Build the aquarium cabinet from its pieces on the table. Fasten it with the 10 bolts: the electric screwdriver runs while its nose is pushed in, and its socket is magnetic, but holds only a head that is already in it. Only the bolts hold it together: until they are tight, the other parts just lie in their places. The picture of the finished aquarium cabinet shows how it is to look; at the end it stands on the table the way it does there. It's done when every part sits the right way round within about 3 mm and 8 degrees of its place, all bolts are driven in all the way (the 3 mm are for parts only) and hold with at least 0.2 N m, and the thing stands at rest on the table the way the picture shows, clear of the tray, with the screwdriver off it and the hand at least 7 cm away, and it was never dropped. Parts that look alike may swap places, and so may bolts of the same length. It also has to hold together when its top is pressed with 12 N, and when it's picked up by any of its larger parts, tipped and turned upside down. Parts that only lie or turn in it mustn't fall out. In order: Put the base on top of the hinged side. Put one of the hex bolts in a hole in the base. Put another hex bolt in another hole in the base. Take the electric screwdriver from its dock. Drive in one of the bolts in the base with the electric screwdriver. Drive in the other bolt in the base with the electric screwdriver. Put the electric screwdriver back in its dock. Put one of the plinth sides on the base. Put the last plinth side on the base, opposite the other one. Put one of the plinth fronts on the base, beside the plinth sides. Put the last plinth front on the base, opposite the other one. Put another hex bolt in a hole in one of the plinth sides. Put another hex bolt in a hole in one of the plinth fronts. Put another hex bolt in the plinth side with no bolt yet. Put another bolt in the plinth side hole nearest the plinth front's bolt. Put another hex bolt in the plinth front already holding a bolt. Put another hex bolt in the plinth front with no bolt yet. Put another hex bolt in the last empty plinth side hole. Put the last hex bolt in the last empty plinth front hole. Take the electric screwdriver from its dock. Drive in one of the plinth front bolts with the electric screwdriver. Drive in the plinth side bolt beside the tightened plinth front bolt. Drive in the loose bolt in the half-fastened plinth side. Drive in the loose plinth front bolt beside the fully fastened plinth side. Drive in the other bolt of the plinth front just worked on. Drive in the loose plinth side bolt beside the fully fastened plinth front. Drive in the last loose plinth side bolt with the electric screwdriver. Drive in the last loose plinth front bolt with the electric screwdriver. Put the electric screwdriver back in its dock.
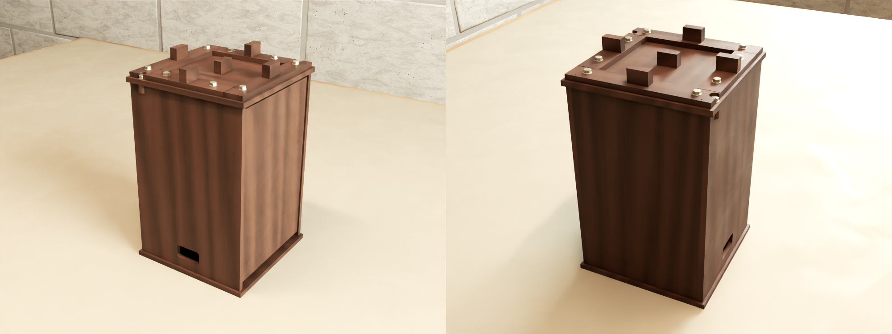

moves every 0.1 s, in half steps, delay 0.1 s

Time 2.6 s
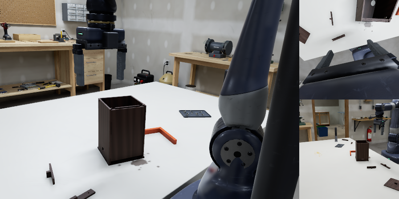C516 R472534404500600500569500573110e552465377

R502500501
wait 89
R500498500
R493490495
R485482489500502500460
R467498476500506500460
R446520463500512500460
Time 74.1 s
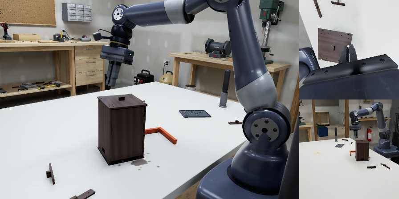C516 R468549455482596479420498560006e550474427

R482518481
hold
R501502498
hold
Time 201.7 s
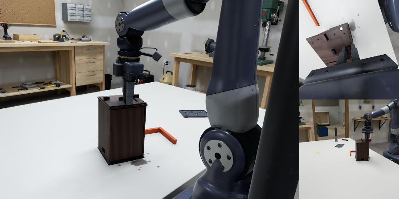C516 R487557435500600500546500411015e541466378

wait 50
R500496500
R500488500
R500478500
R500470500
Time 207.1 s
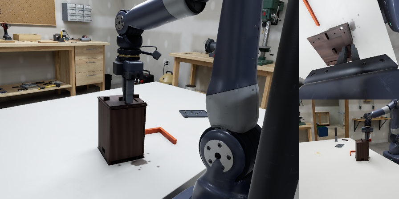C516 R487555435500600500546500411015e541466378

R501468498
R503470499
R503476499
R502482501
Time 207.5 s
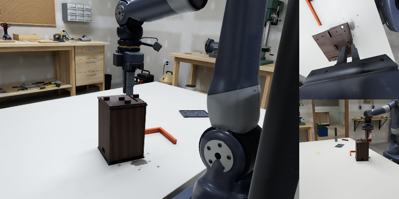C516 R487549434500600500546500411015e543466376

R500488500
hold
hold
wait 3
B500499500
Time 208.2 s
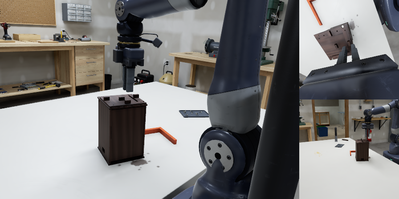C516 R487547434500600500546500411015e543466375

B500494500
B500485500
B500476500
B500467500
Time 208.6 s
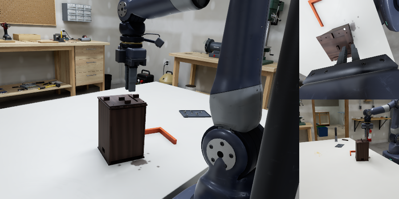C516 R489547437500600500546500411015e545466378

B500460501
B500452501
B500447500
B500441500
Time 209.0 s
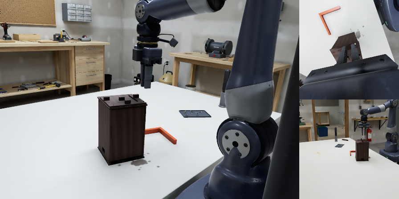C516 R502547451500600500546500411015e556466390

B500438501
B500433501
B500431501
B500429501
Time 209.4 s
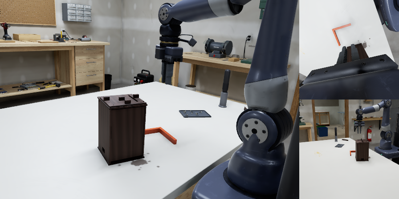C516 R521547471500600500546500411015e575466409

B500430500
B500431500
B500433501
B500436501
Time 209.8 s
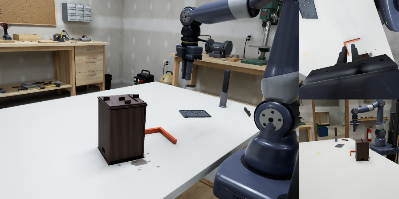C516 R542547493500600500547500412015e596466432

B500440500
B500445500
B500453501
B500459501
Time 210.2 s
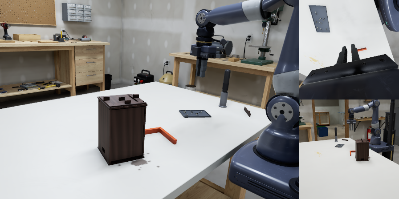C516 R559547511500600500547500412015e613466451

B500467500
B500475500
B500484500
B500493500
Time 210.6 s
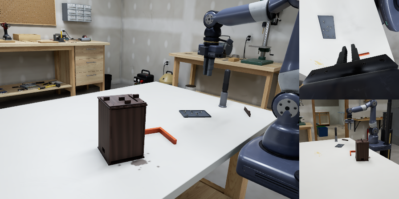C516 R568547521500600500547500412015e624466462

hold
hold
hold
hold
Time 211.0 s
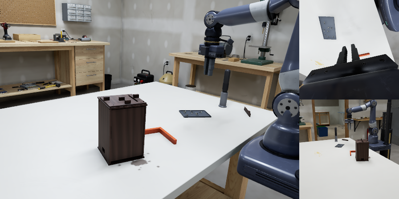C516 R568547521500600500547500412015e625466463

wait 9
R507502505500500500518
R518506513499502502500
R536516523498504505500
R553526532495508511500
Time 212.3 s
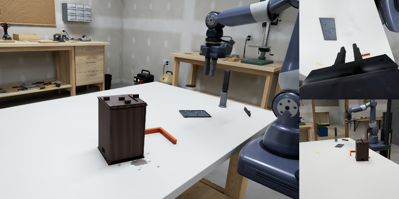C516 R571548523499600500546500411030e625466463

R567534541494510515500
R575540544492512518500
R576544547490516522500
R572544545491516525500
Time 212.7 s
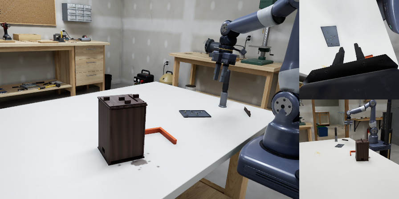C516 R585556532486599494538500408033e627466464

R573544548491516525500
R573542548493518525500
R574542550492520527500
R575542548494520528500
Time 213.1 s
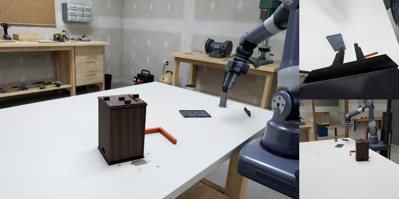C516 R601565542466594491526500403033e628467474

R574544550494518528500
R573546548496518529500
R571546547497518527500
R571546547499520528500
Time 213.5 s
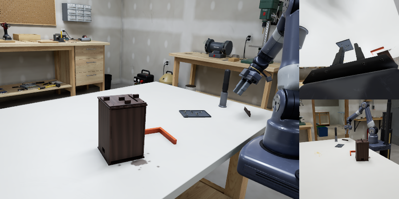C516 R617575553445583493512500401033e636472490

R572548545499520528500
R572548545499518526500
R574548546499516526500
R572550545500516524500
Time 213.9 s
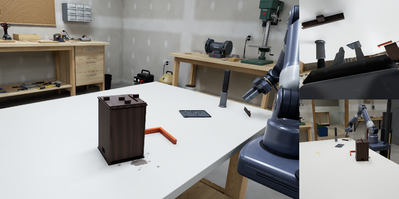C516 R632585563429570501498500400033e650482506

R566548543502514521500
R555544538504510515500
R540538529502508510500
R522532519501506507500
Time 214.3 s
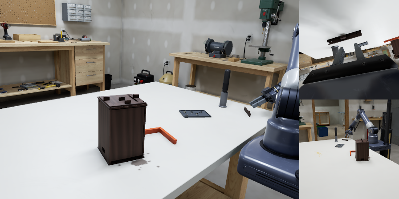C516 R646595572420559508490500401033e664497517

R509522510
hold
R498502499
hold
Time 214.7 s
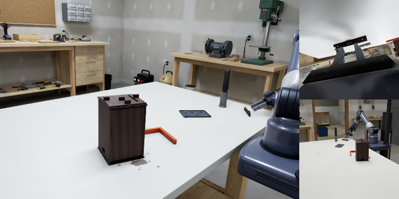C516 R648599574418557510488500401033e668502520

hold
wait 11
R496502498
R490508498
R486514498498500499500
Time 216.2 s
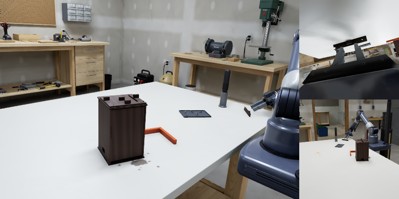C516 R648600574419557510488500401033e668502520

R485518500
R487518501
R491514500500500500466
R496508500
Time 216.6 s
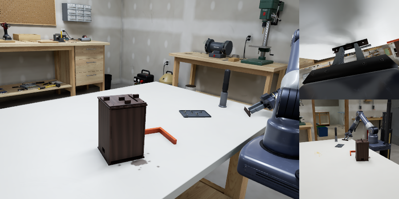C516 R645603574419557510488499401033e667504522

R498504499
hold
hold
hold
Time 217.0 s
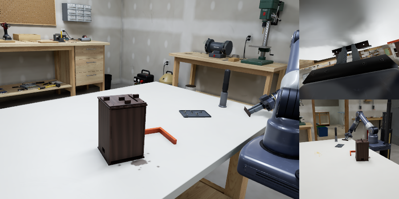C516 R644605574419557510488499401016e667505523

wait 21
R498498499
R495486496501498498500
R488468492
R470456480501492494500
R451452463498486490500
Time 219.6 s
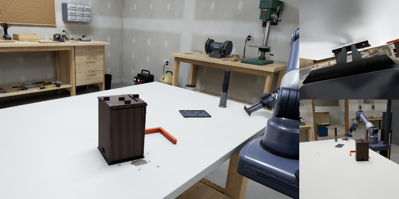C516 R643602574419558509488500401016e665502521

R434450451499480487500
R427452448500478485500
R421454445499476482500
R420458445499474482500
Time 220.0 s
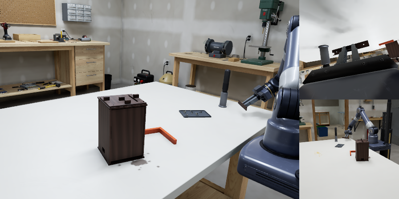C516 R630591564425566499501500400016e654489514

R418460444502472481500
R419460446504472480500
R421458445504470480500
R427458448506470481500
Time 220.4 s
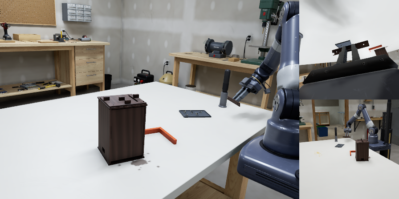C516 R613583553437576486521500402016e639478502

R427460448506470481500
R430466451506470481500
R428464450509470480500
R427462448511468481500
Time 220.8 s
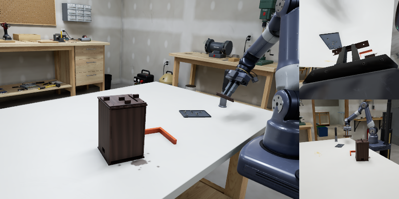C516 R597575542454586478543499410016e628471489

R427462448512468483500
R424462449514468482500
R426460450514468482500
R428458450514468484500
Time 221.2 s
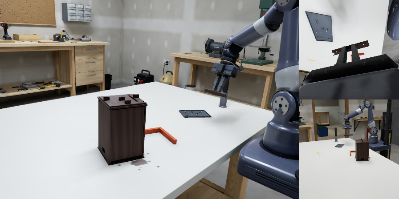C516 R581567531472593477563500422016e623468476

R429462453515468485500
R425462452519466487500
R426466450518468488500
R426466450518468488500
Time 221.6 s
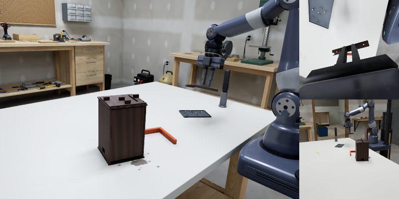C516 R565558520489598485580500440016e621467469

R426470450520468489500
R425472447522468490500
R424474444521466492500
R427478448520468494500
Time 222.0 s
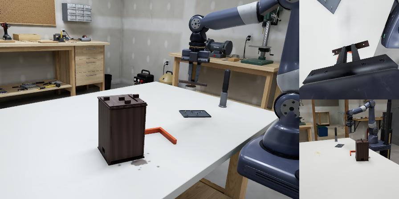C516 R548551509500600500592500461016e616467466

R423484446522468495500
R421488447523468497500
R419492446522468499500
R422496448522468499500
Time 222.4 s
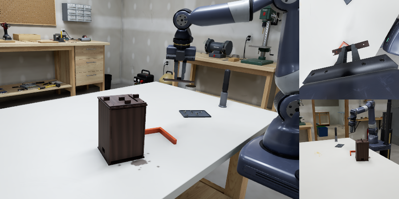C516 R531548497503598517599500485016e608469464

R421498445522468499500
R420498445521470503500
R416498443520470504500
R413498440520470504500
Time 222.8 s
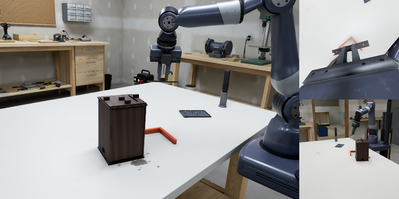C516 R514547485498594533600500508016e597472460

R413498440520472504500
R412498441519474506500
R414500442517474505500
R415504445516476507500
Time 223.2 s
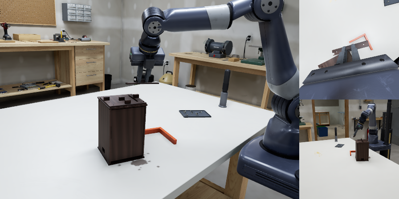C516 R494547472487588545596500528016e585478453

R422508448514480508500
R440512458510484507500
R459516469507488505500
R476520481
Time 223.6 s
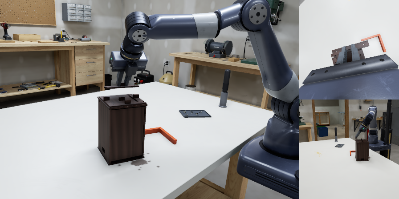C516 R478549461476582551591500542016e574486446

R489514491502496501500
R499506497500498500500
hold
hold
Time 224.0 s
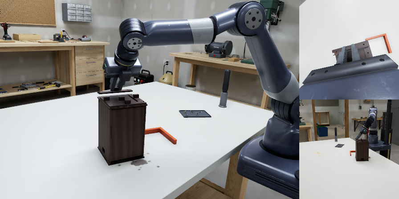C516 R474552458473581552589500546016e571489445

hold
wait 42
R502502501
R504506502
R504508502
